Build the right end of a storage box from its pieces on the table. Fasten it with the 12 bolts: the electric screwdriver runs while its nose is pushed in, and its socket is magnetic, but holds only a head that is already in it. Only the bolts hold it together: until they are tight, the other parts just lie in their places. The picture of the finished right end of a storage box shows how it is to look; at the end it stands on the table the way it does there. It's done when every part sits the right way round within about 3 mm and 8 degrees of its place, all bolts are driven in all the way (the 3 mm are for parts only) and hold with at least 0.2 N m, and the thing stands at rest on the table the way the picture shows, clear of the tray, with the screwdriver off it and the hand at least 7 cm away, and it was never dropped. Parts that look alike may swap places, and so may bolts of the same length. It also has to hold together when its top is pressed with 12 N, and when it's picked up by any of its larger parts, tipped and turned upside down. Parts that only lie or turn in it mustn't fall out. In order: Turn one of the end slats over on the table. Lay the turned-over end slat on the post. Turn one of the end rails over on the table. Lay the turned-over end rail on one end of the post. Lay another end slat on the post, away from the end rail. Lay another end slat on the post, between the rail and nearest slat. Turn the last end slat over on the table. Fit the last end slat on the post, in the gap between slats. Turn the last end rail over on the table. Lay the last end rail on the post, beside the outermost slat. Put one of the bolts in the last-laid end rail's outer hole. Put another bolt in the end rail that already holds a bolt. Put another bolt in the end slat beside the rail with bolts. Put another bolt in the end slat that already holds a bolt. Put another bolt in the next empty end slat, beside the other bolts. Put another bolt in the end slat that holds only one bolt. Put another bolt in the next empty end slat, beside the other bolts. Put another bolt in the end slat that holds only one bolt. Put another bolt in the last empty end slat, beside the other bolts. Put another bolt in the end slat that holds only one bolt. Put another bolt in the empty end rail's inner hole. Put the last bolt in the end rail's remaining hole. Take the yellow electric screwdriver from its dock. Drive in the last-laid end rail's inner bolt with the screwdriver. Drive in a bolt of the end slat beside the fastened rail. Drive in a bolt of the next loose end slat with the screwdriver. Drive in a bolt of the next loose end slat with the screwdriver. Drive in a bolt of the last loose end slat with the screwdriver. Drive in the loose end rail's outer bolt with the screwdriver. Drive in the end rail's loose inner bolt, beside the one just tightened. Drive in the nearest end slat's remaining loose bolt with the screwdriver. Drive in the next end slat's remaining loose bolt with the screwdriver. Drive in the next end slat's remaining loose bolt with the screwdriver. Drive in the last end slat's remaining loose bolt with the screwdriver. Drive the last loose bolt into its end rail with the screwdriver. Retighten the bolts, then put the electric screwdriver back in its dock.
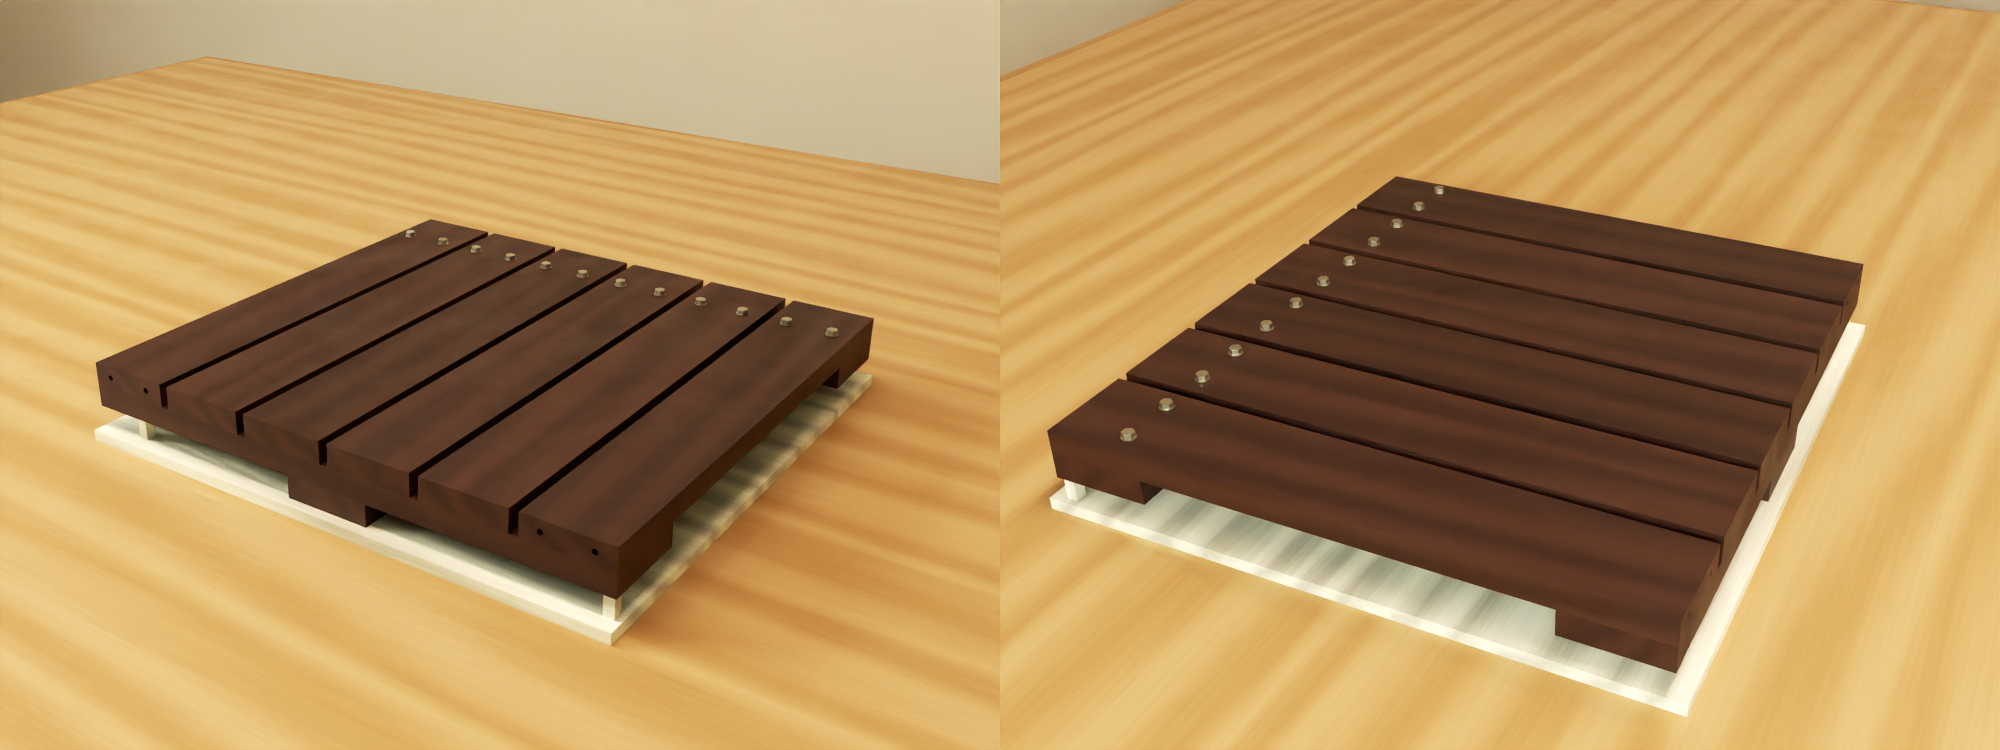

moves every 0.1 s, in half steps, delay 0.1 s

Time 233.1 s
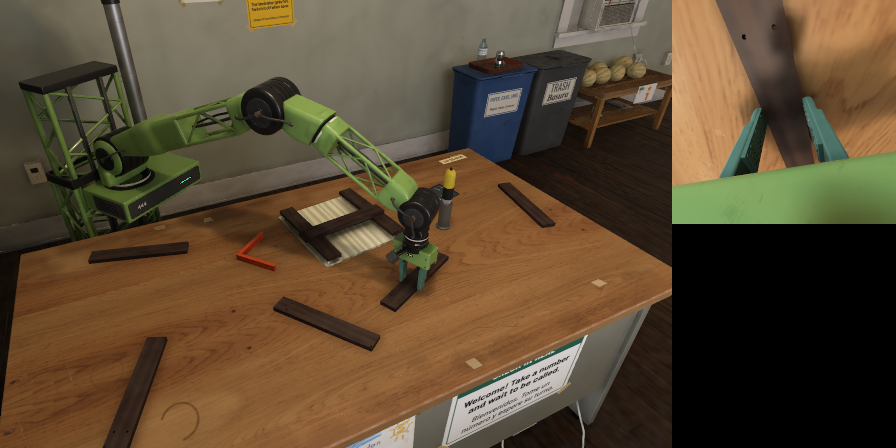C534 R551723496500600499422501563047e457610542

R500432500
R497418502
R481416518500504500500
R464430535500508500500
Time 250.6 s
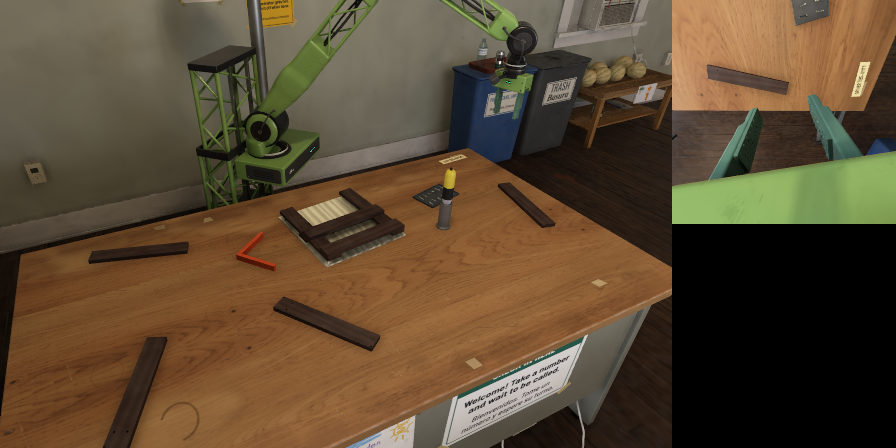C534 R639651627500600499434501575060e536541650

hold
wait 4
R500500500500500500504
R506508491500494500500
R513522476502488499500
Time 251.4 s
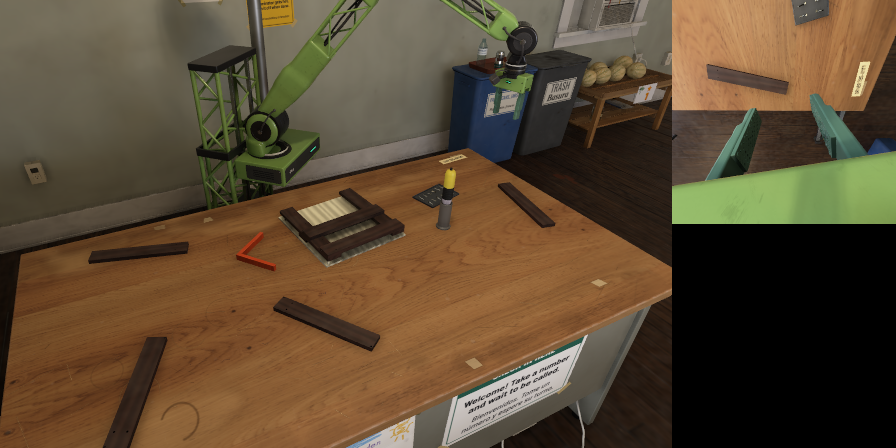C534 R639651627500600499433501574064e536541650

R523540459503478498500
R531552446505470497500
R537562437505466497500
R538566432504464495505
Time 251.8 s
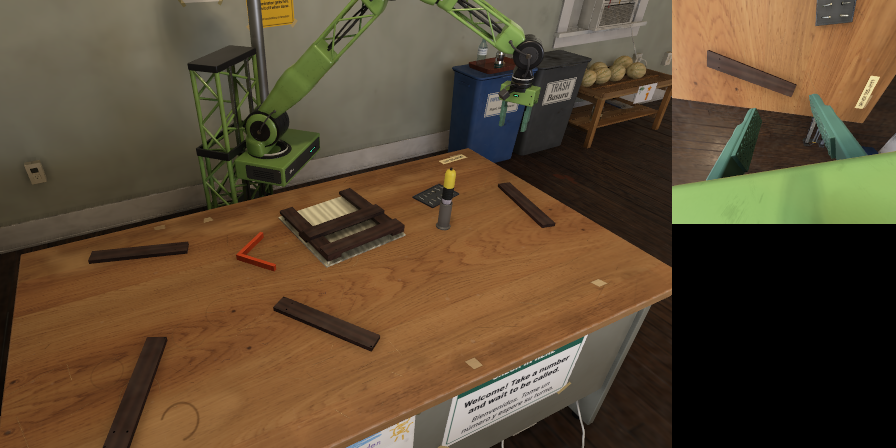C534 R645661617502600502421500561064e542546644

R536564430504462495500
R535564429505462497506
R536566430506464498500
R536566433505464497503
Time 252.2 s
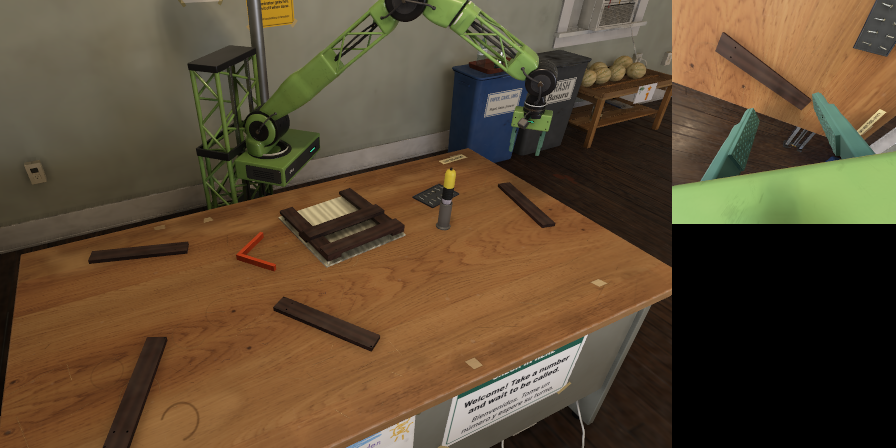C534 R653675602503600506407500536072e552559633

R538564432505464497500
R538562429506462498500
R537564427506462498500
R535564429506464498505
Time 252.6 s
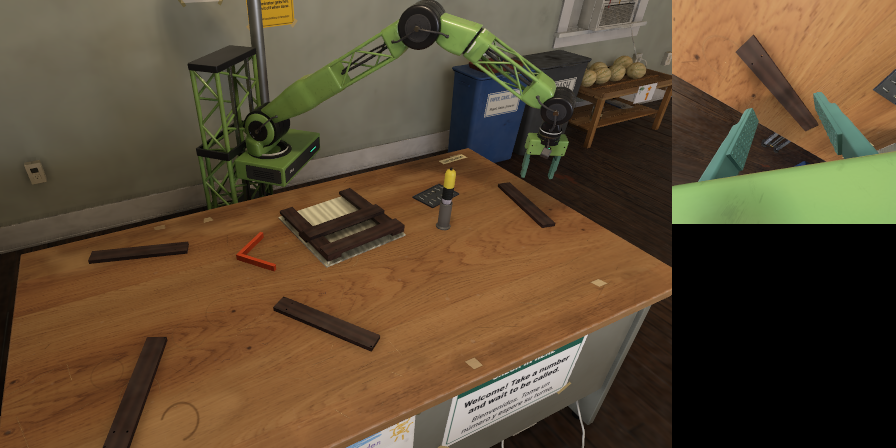C534 R661689586501599511400500508074e562576620

R533562433504466499500
R531558436504468499500
R524546451504472499500
R516534464503480500500
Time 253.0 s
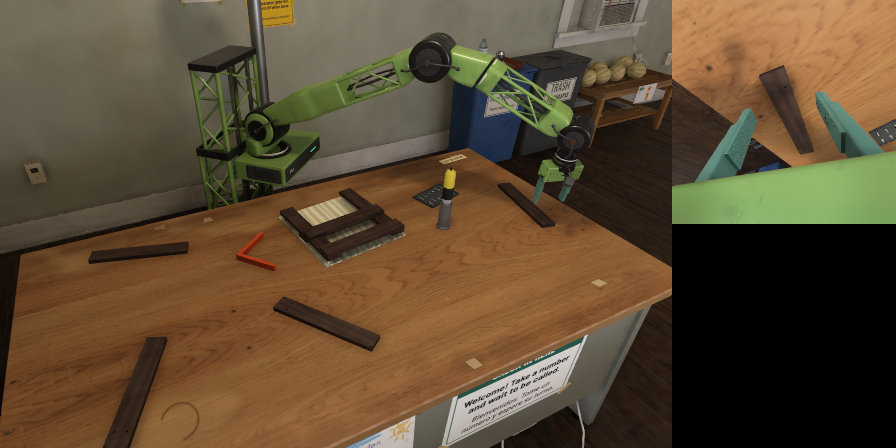C534 R668702572498599516402501482080e571597609

R508520480500488500500
R504508492500496500500
hold
R500500500
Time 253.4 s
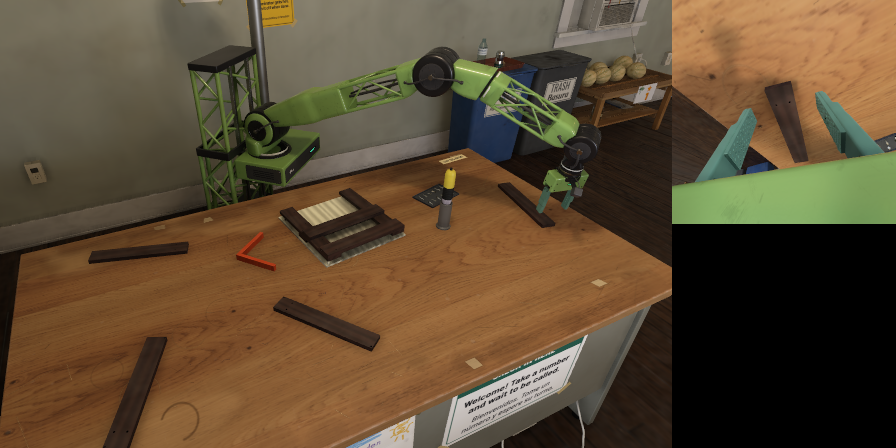C534 R670706568496599516403500475079e574607605

hold
hold
hold
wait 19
R499502506499500498503
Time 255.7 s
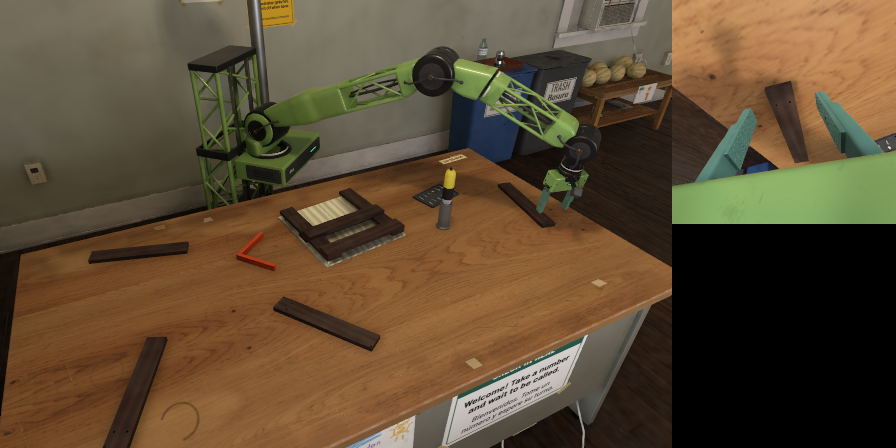C534 R670706568496599516403501475079e574606605

R496510522496500498503
R493518542493500500492
R488528562489500498500
R484532575488500496495
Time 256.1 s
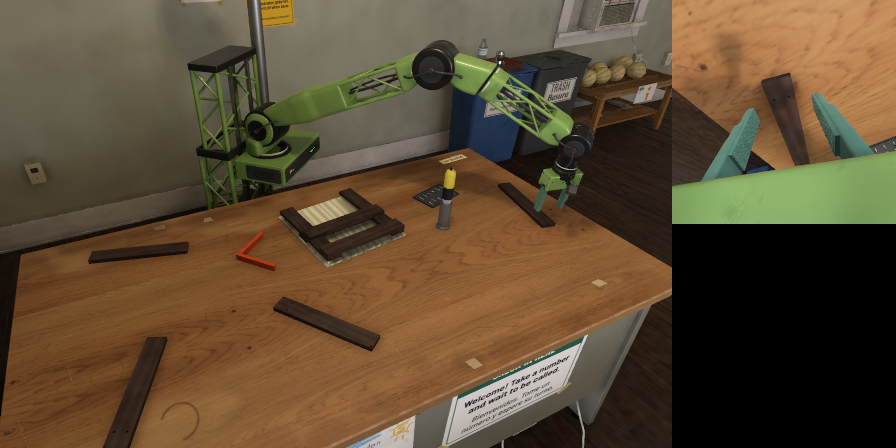C534 R669709575497599512403500475072e573603609

R486528584487500495500
R489536581486502498497
R490538569489502498500
R493540549492500499500
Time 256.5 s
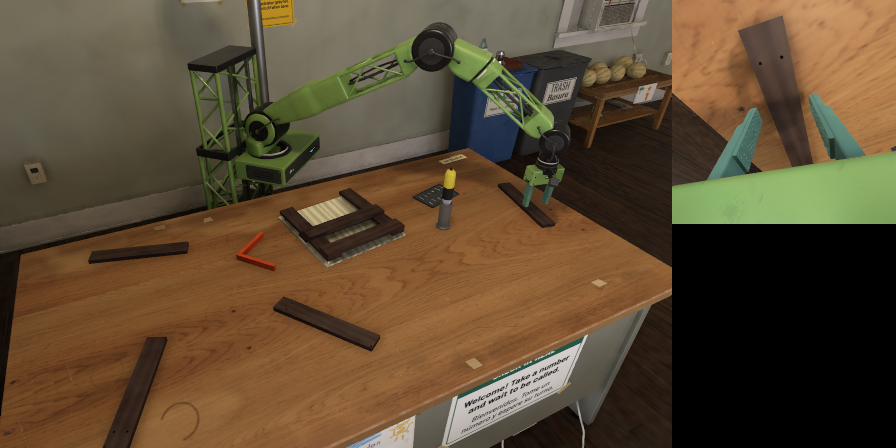C534 R666717592500600502403501475062e573593622

R495536523
R498528511
R498514501
R500502500499500498500
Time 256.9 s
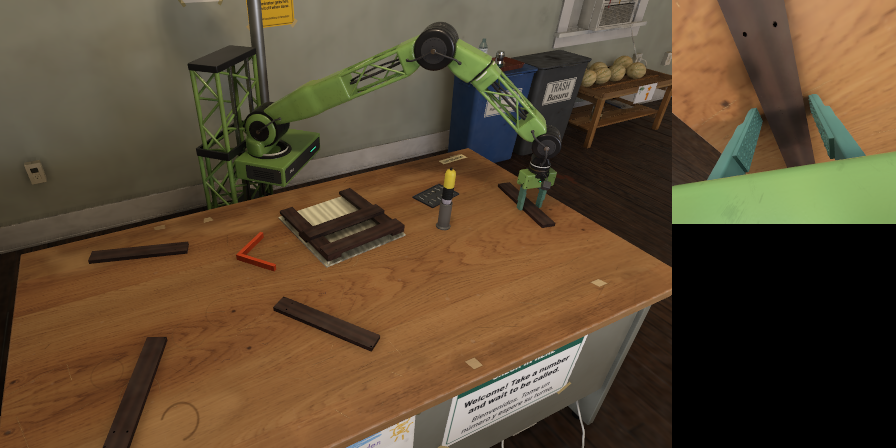C534 R665724597500600500403500475062e575593626

hold
hold
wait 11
R500500500500500500460
R500500500500500500460
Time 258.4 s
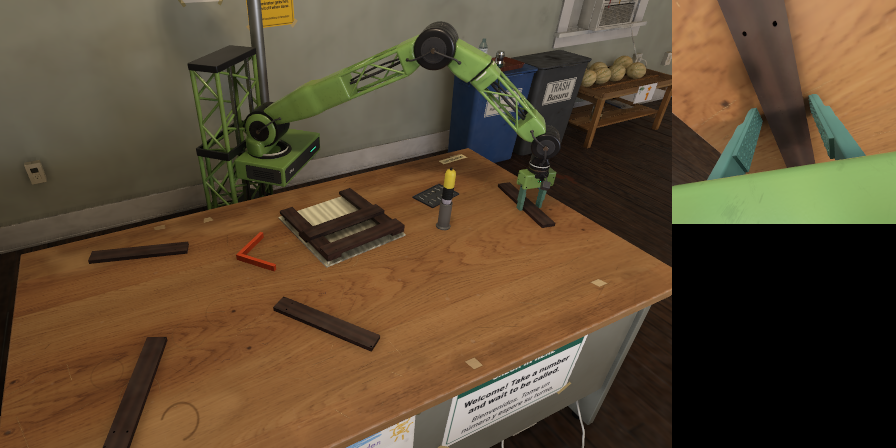C534 R665724597501600499403501475062e575593626

R500500500500500500460
R500500500500500500490
R500498500500500500490
R500486500500500500490
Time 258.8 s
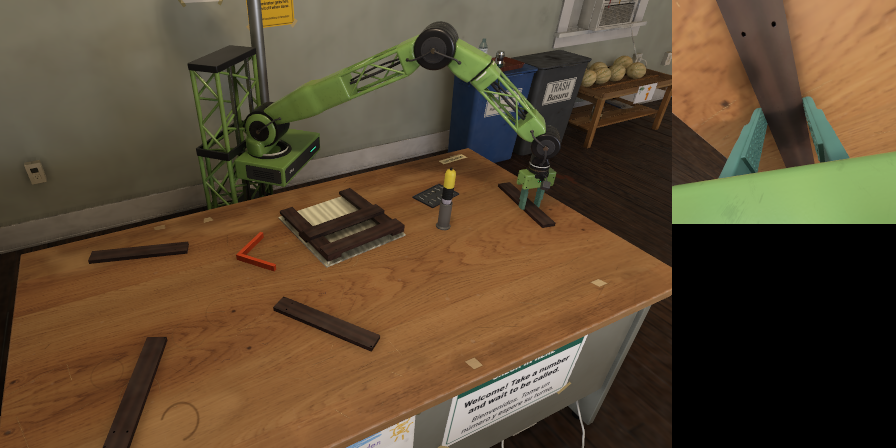C534 R665724597501600499403501475047e575593626

R502468499
R502444499
R501432502
R500428503
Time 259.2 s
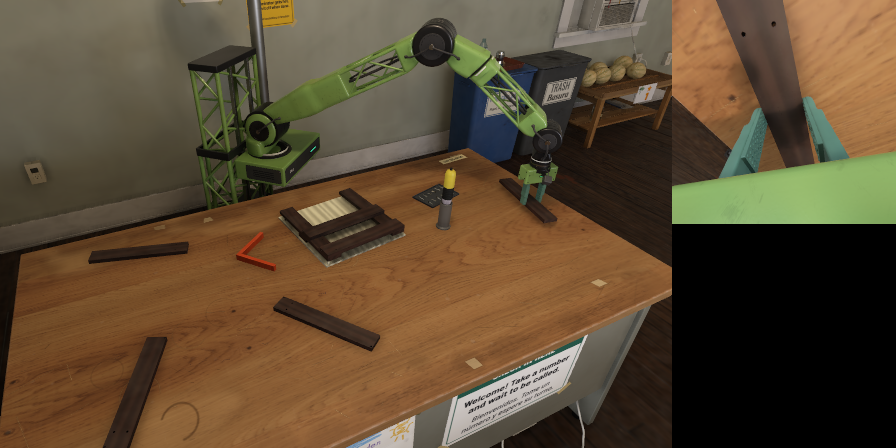C534 R665717597501600499403501475047e573589627

R500432500
R500448500
R502466499
R502482499
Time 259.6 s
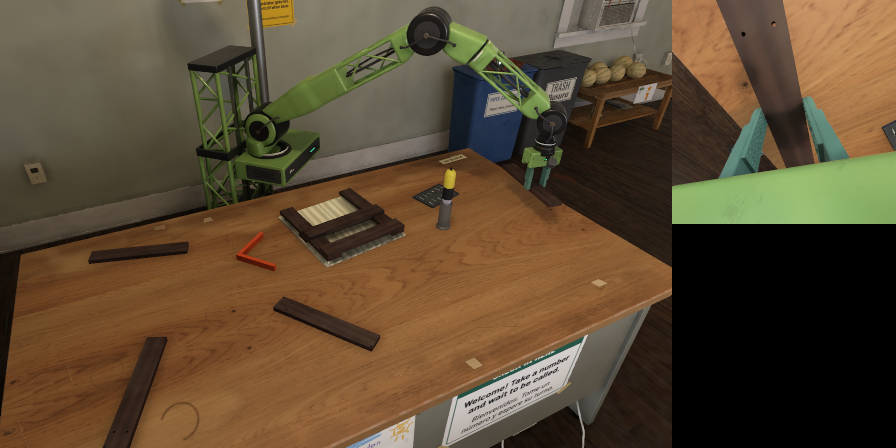C534 R665703597501600499403501475047e569582628

hold
hold
hold
hold
B500500499
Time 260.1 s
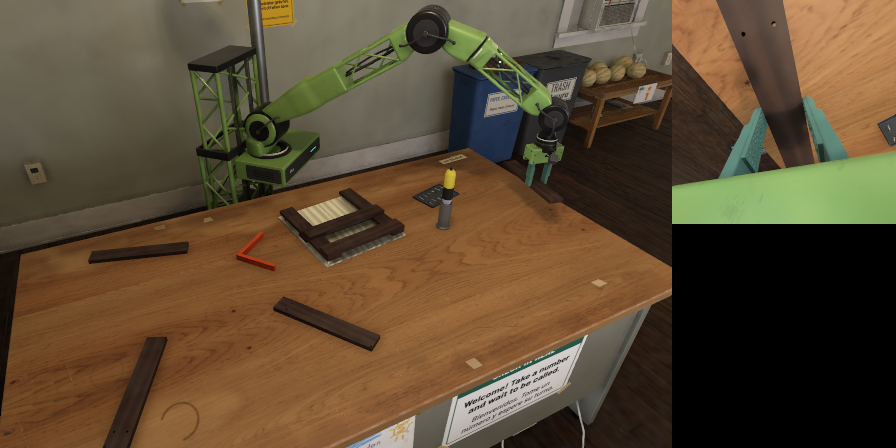C534 R665701597501600499403501475047e569581629

B501501496
B503504490
B506506483
B508508477
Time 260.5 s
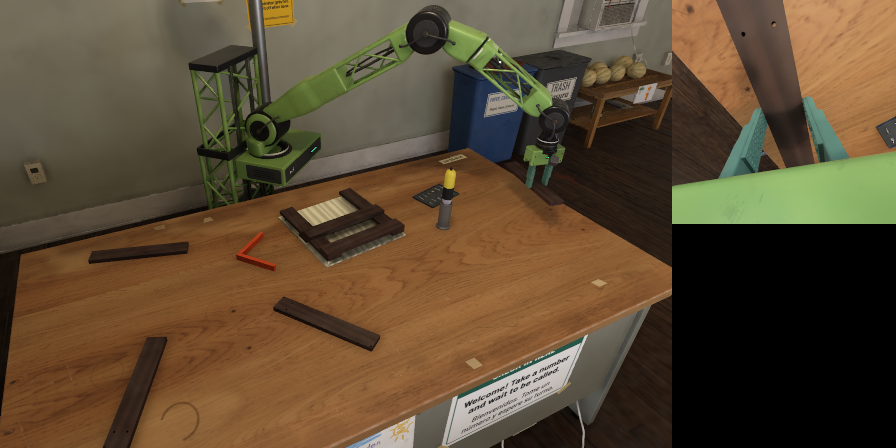C534 R665701593501600499403501477047e569581627

B509511471
R500498503 B511513465
B513516459
B515519454
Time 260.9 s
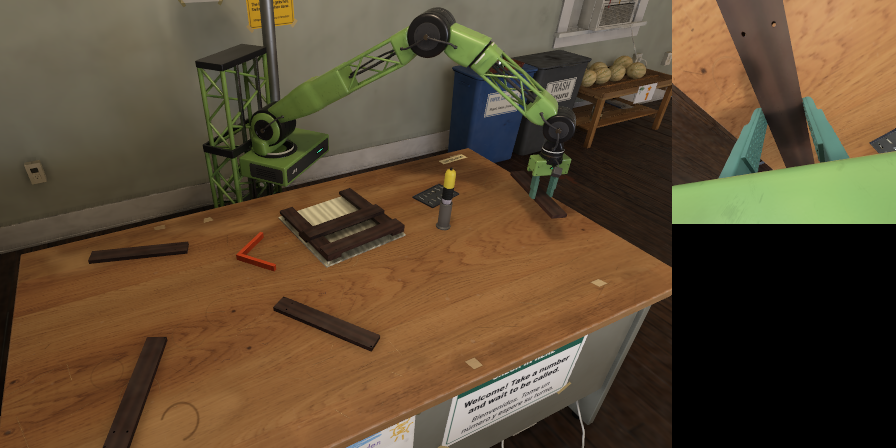C534 R661701572501600499401501487047e569581617

B517522450
B517526445
B518530440
B519534435
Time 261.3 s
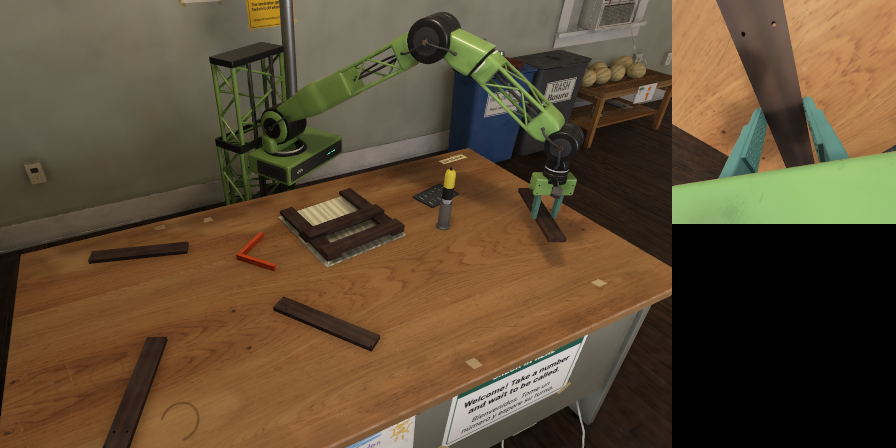C534 R652701542501600499400501503047e568581600

B518538431
B518542429
B517546426
B515549423
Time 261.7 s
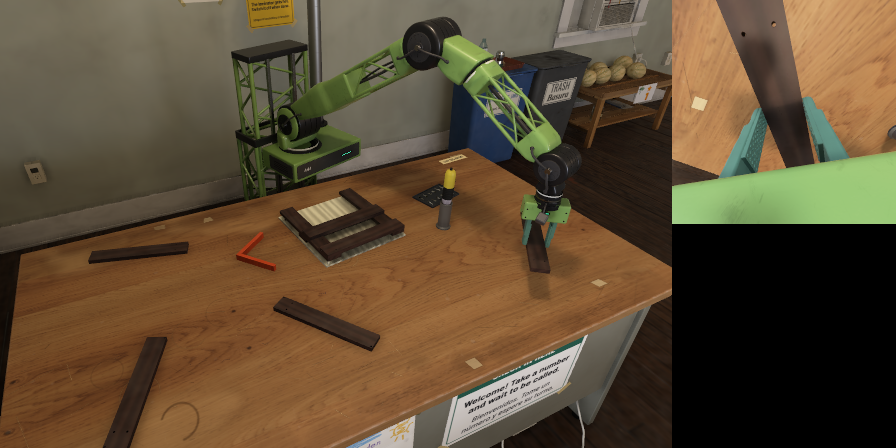C534 R634701507501600499403501524047e564581582

B513552420
B510555418
B506558417
B503559416
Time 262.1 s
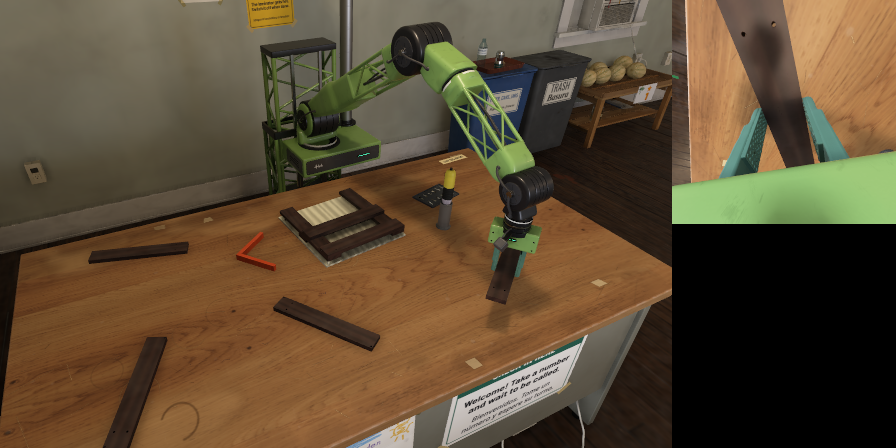C534 R603701479500600499412501547047e554581569

B500559416
B495559416
B491558416
B488556417
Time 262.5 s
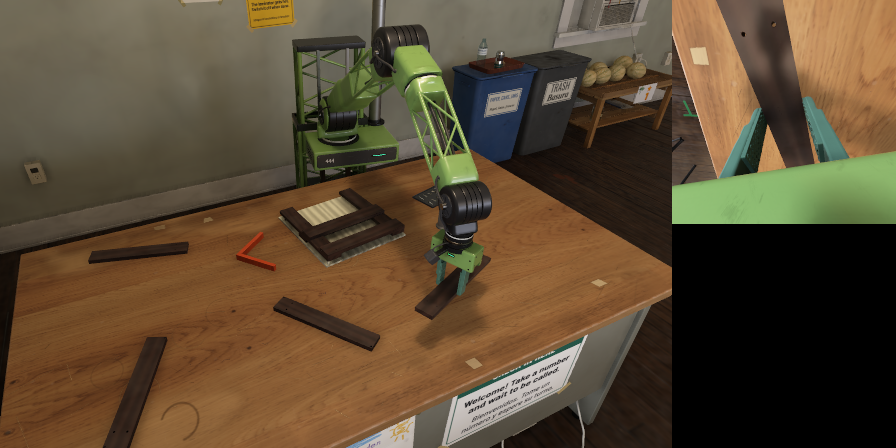C534 R564701465500600499427501568047e540581564

B485554419
B483551420
B480547422
B478543425
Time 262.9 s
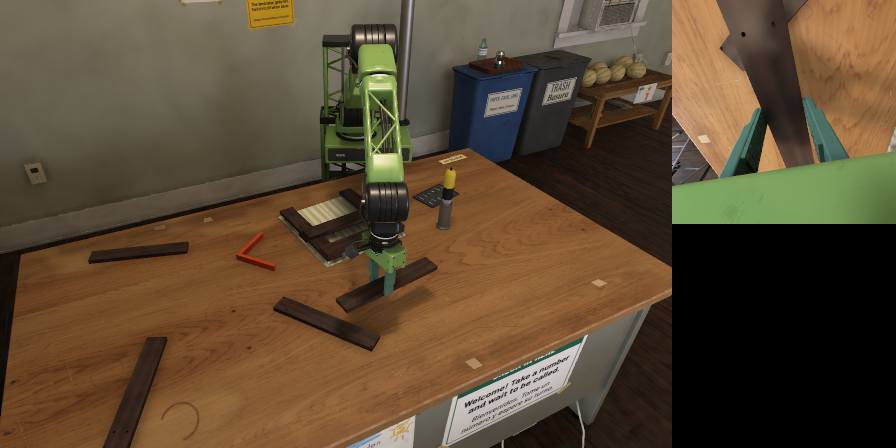C534 R521701467500600499446501584047e523581568

B478539429
B478535432
B478530436
B478526440
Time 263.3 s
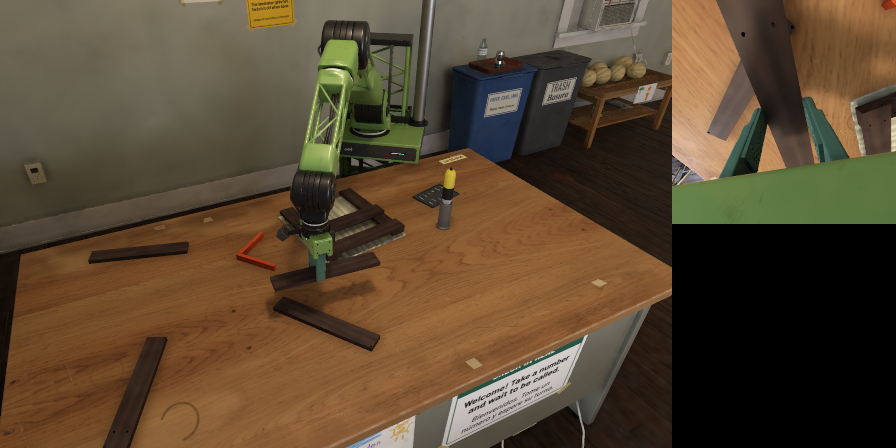C534 R482701482500600499465501594047e505581580

B479523445
B481520449
B483516454
B485513460
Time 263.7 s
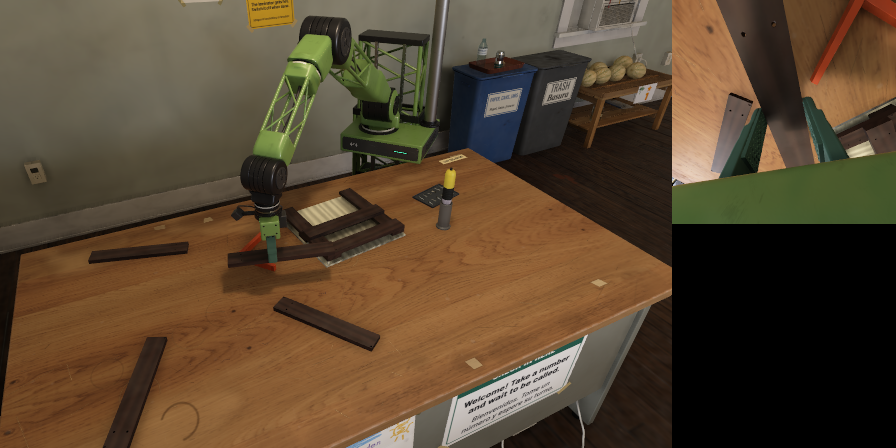C534 R452701500499600499481501598047e491581593

B487510466
B489508472
B492506477
B494504483
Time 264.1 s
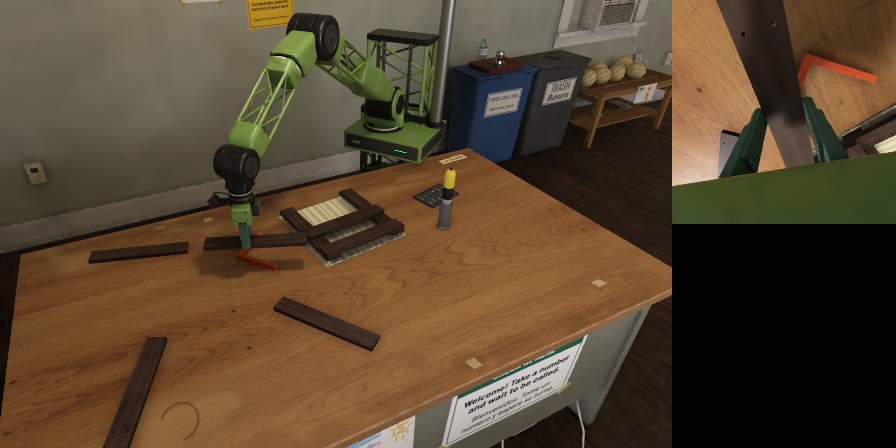C534 R434701514499600499491501600047e482581604

B496503489
hold
hold
hold
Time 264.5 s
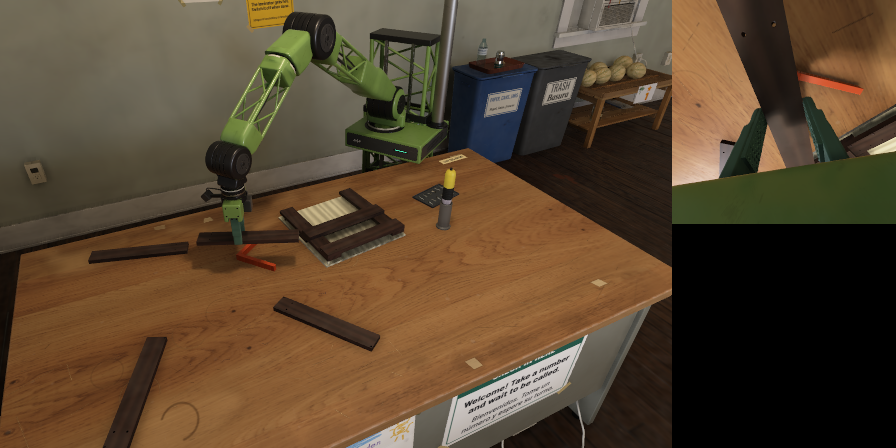C534 R430701518499600499494501600047e479581607

hold
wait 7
R502500503
R515500518500496500500
R531498537500492500500
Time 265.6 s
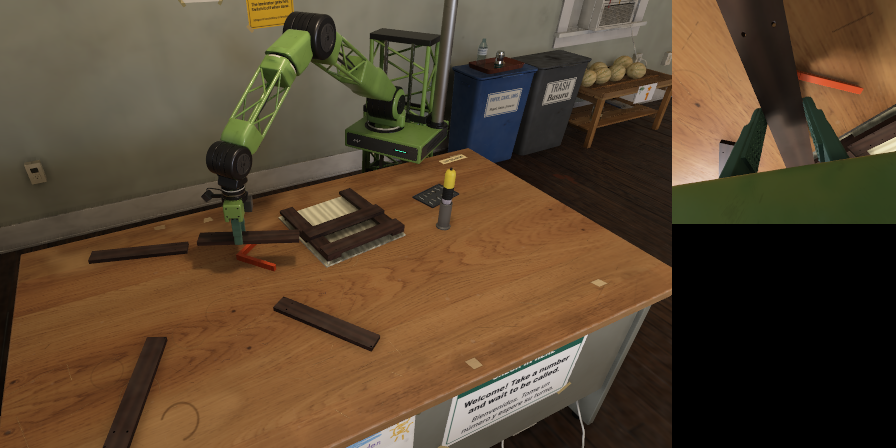C534 R430701519499600499493501600047e479581607

R548496554500486500500
R559498566500484500500
R568500575500482500500
R568500579502482499500
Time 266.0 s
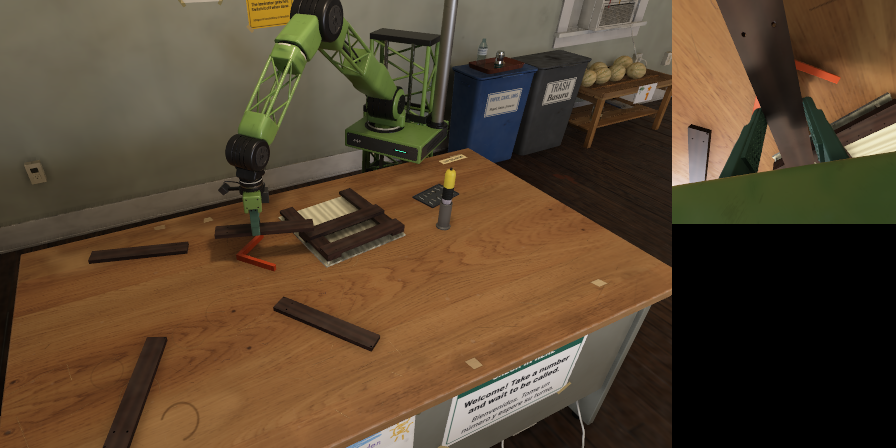C534 R442701531499600498483501598047e484570613

R569500581502482499500
R569498581502480499500
R569498581502480499500
R568500579502482499500
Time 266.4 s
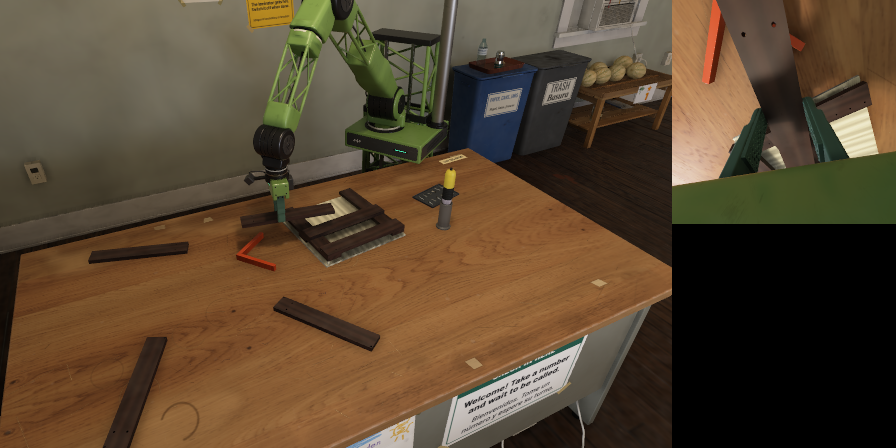C534 R457701549499600498468501595047e492557622

R570502578502482499500
R573500578502482499500
R573500578502482499500
R571502577500482500500
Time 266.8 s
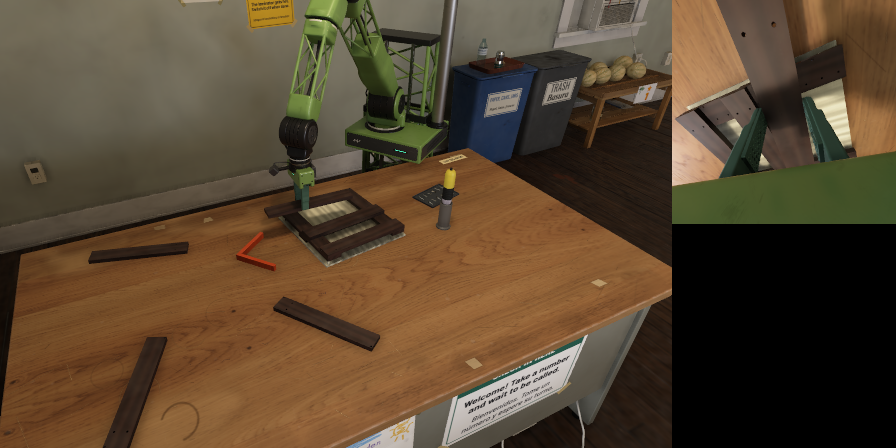C534 R473702566499600498456501590047e500547630

R562516567500484500500
R547532553502486499500
R525540532
R509534513
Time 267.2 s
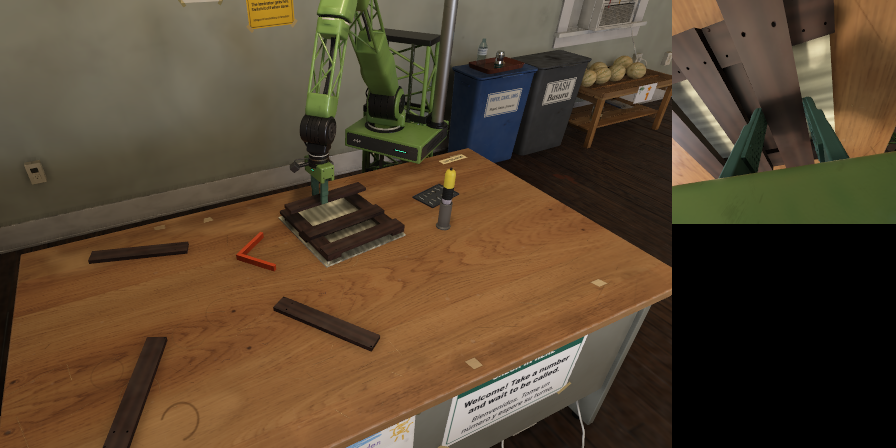C534 R485706580500600498445501584047e506542633

R501520504
hold
R500500500
hold
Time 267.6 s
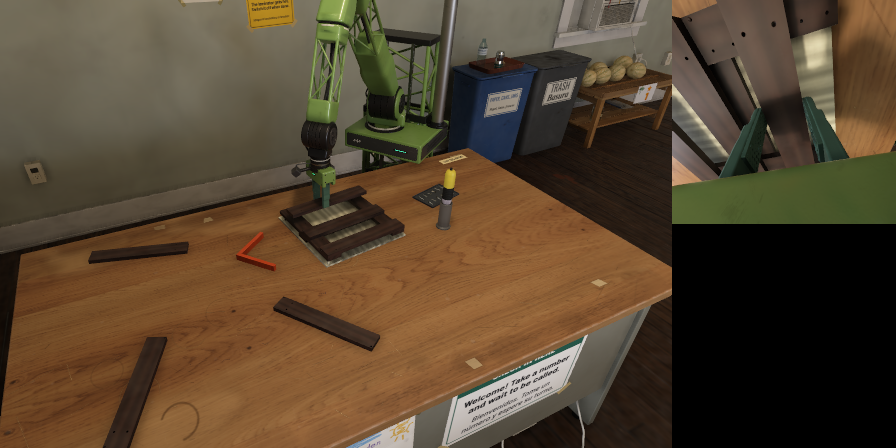C534 R485710581500600499446501584047e505544631

hold
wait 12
R500502500500498500500
R500512503
R498522504
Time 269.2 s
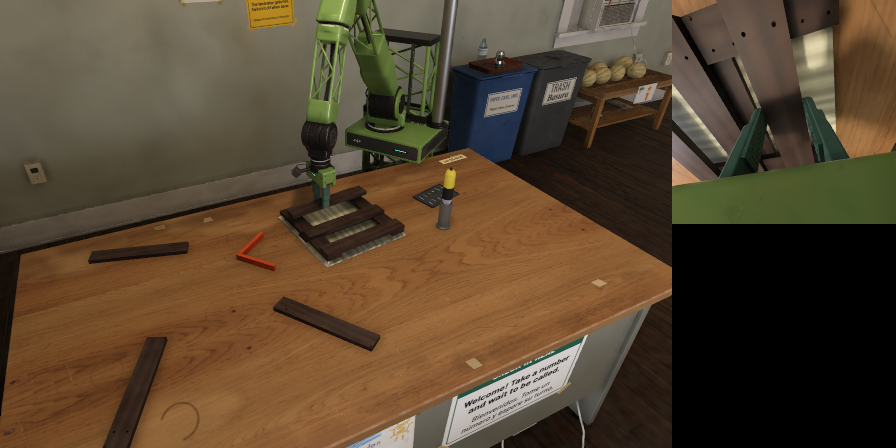C534 R485711581500600499445501583047e505544630

R498524504
R498518501
R500508500
hold
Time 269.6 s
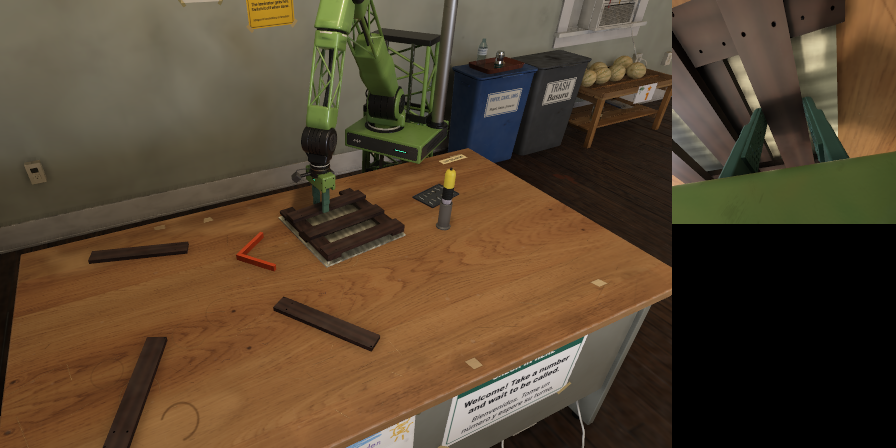C534 R485715581500600499445501583047e504547628

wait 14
R500502500
R500506500
hold
R500502500500498500515
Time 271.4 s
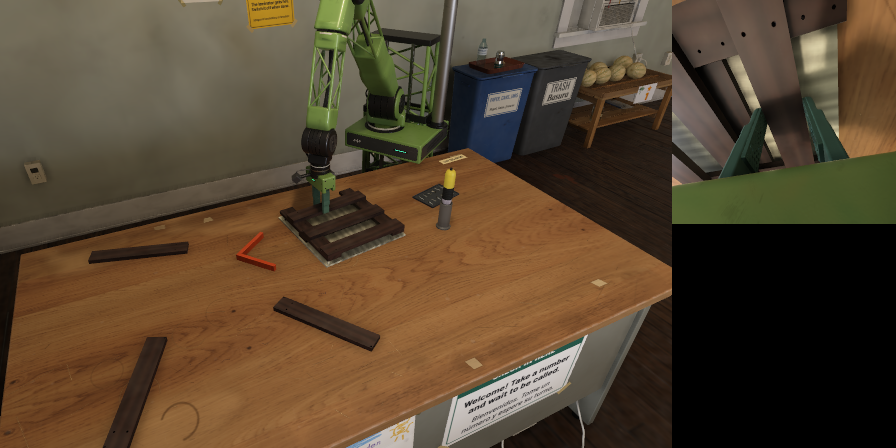C534 R485716581500600499445501583047e503548627

R500502500500498500505
R500500500
hold
R500498500501500502505
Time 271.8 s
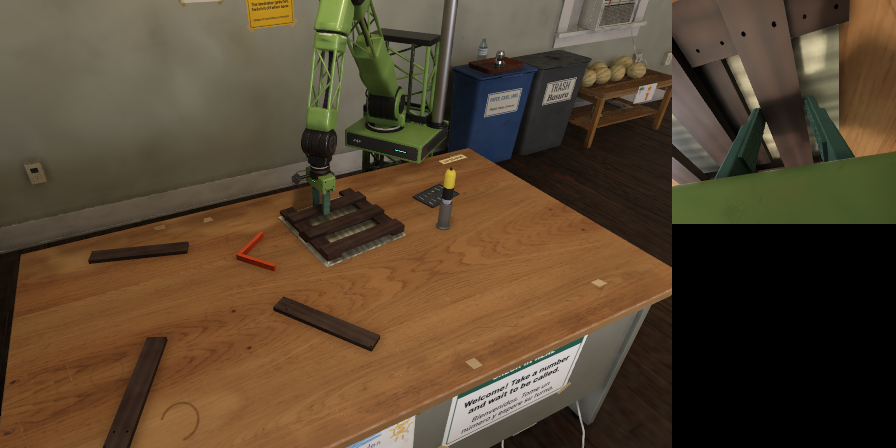C534 R485716581500600499444501583052e503548627

R500488500
R502472499500500500508
R501464502
R500468500
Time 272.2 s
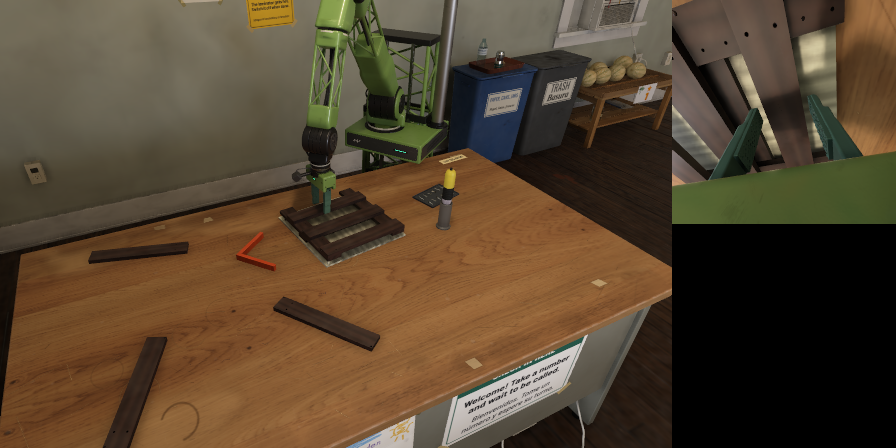C534 R485713581500600499444500583060e504546629

R500480500
hold
hold
hold
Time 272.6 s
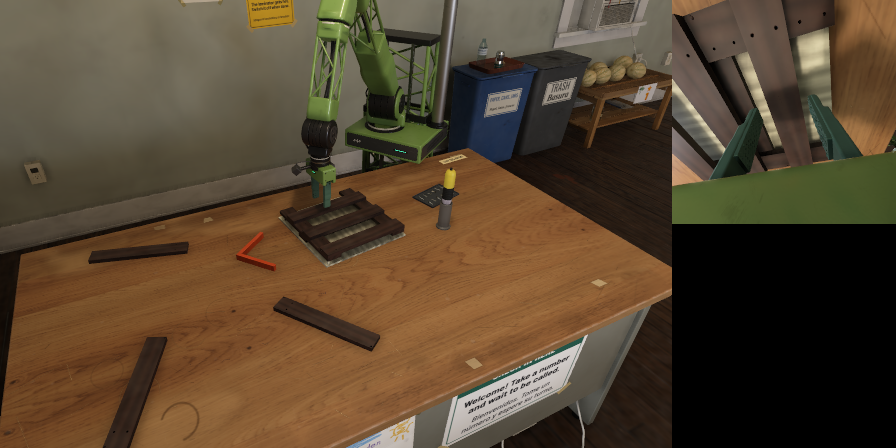C534 R485709581500600499444500583060e506543632

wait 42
R496500498500506500500
R485500493500518500500
R471500486500530500505
R456500480500542497500
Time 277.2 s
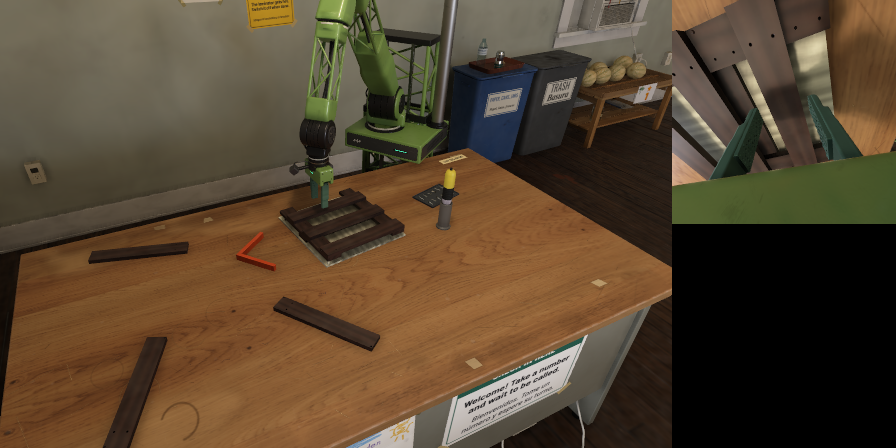C534 R483708580499600499452500588060e505543632

R447498476500552497500
R444498476500558497500
R444498476500558497500
R443498474500558497500
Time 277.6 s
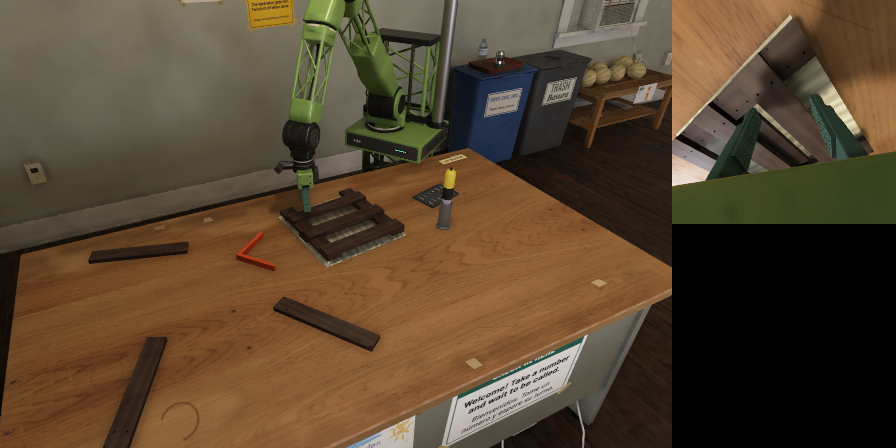C534 R471708575501600499491501600065e498547631

R443498474500558497500
R443498474498558497500
R442498473498558497505
R443498474499558498500
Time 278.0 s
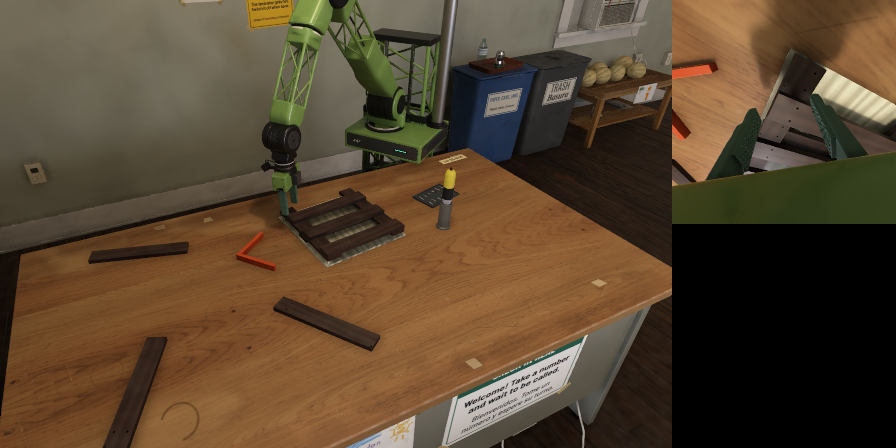C534 R458708570504600498535501594065e490550630

R444500473499558498500
R443498474499558498500
R441496476497558500500
R441498476497558500500
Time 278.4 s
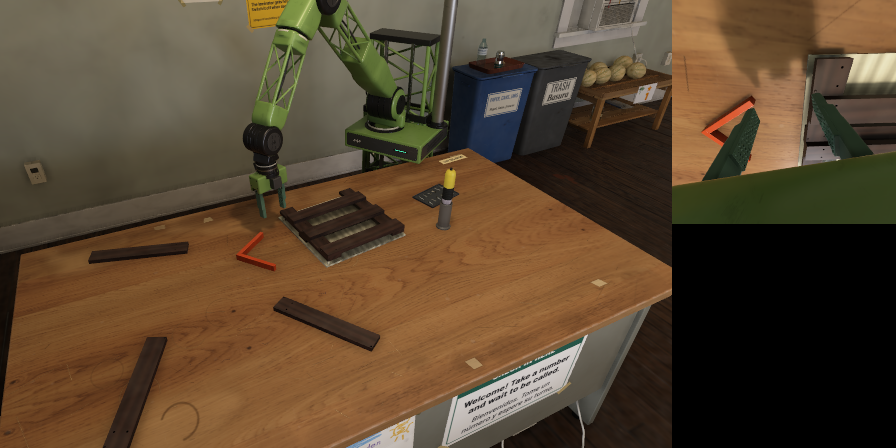C534 R445707564504600496572500569070e483555629

R441498476496558498500
R442500473496558498500
R440496474496558501505
R440498474496558501500
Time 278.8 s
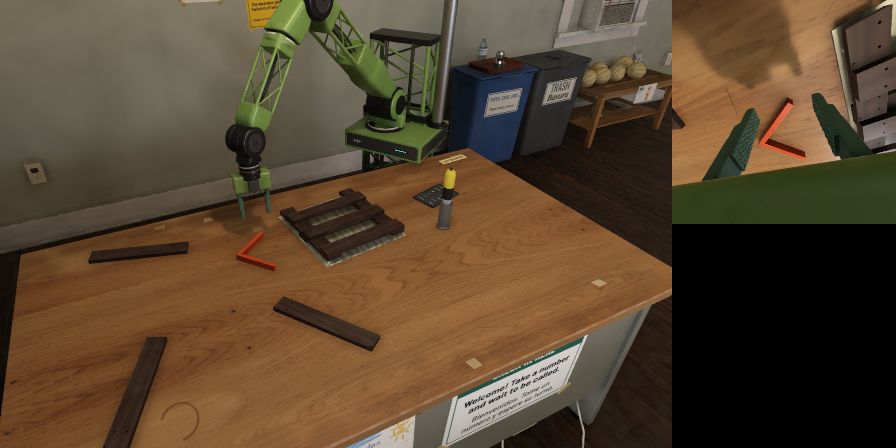C534 R432707559502600492595500531070e476559629

R443498474497558500500
R443500474497558500500
R443498474497558502500
R441498476497560502500
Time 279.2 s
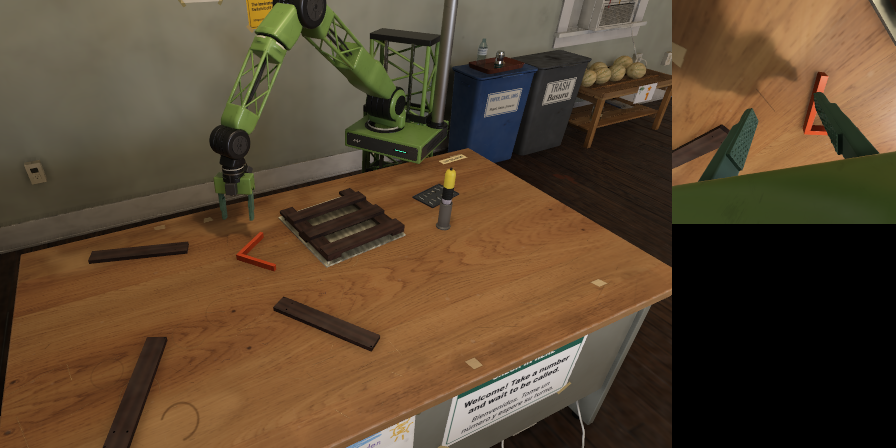C534 R420706553498599490599500487075e471563628

R443500474497560502500
R441500476497558502500
R440498474497558502505
R437498476497558502500
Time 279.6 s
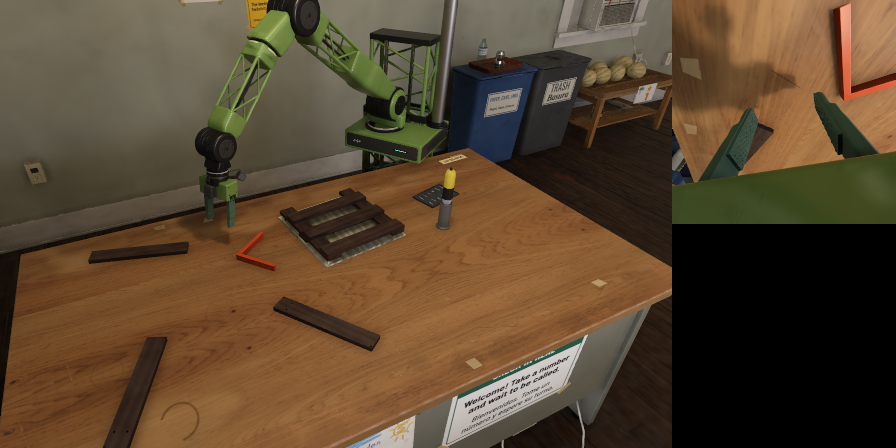C534 R407706548492599490583501444075e466569626

R438496478497558502500
R439500477498558504500
R443502474498558504500
R447500476500554503500
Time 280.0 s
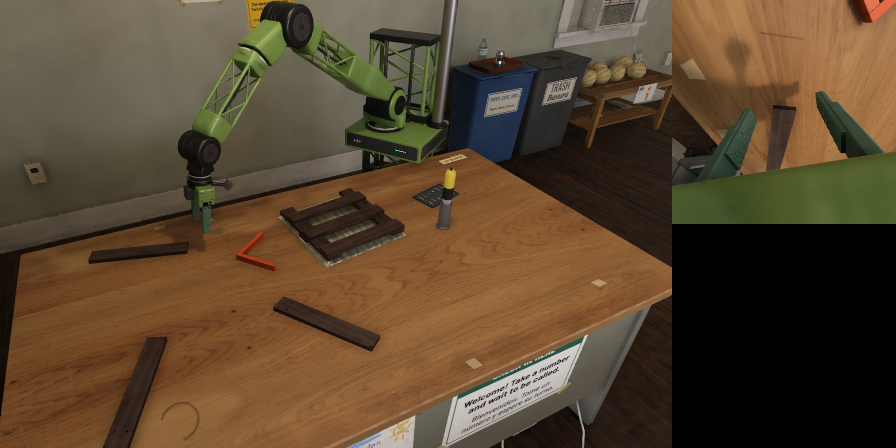C534 R394706542487599493551501414080e461576623

R453498482500546503500
R466498487500534503500
R479498491500522503500
R490498497500510503500
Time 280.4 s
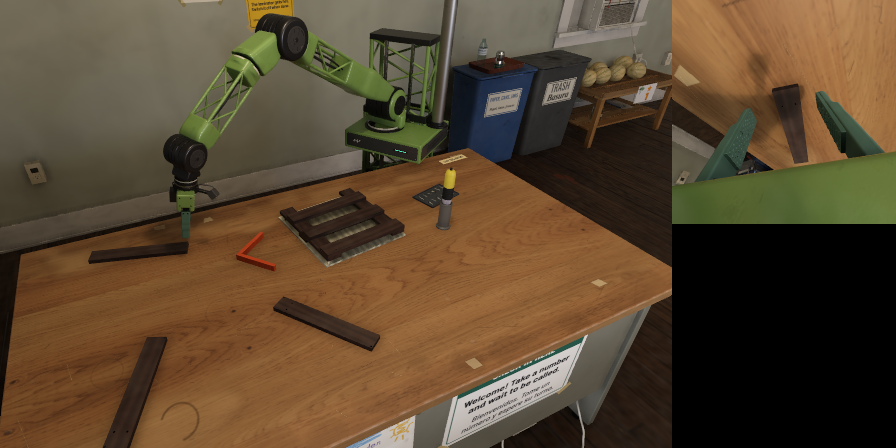C534 R385705539484599498522501402080e457584619

hold
hold
hold
hold
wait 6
